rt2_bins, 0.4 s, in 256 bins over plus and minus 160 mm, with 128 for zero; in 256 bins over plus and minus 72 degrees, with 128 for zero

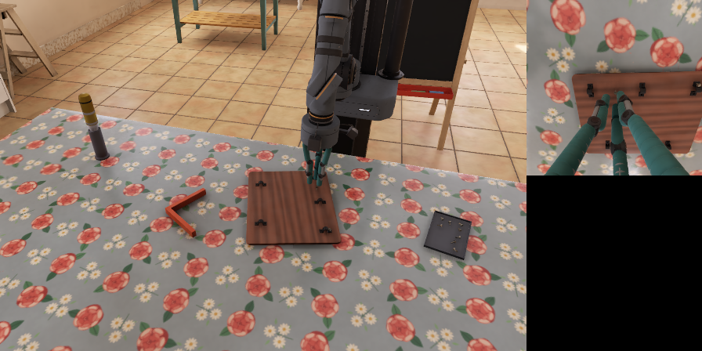R 468 11 48, -2 -1 -100, 51 86 -2, 18. Base. Camera 1396 161 766, -76 -25 -60, -31 95 -1

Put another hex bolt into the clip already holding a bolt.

0 128 127 128 134 129 111 220 128 128 128
